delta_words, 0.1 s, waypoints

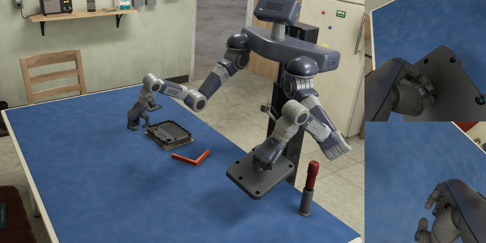R -175 841 1563, 23 96 17, -95 26 -19, 9, tips 18 30 106, 18 64 108, 7 43 74, -10 40 66, -21 39 59. L 298 753 1141, 7 93 36, 76 -28 58, 3, tips 15 -37 124, 24 -55 125, 7 -56 125, -10 -43 56, -22 -42 51. Base. Camera 1728, 1 45 89, 100 -2 0

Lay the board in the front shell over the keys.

R right 0 tipaway 0 open 1t500500500i500500500m500500500r500500500l499501499 L up 1 tipaway 0 close 3t501485494i498508497m499508496r500500500l500500500 B494476500
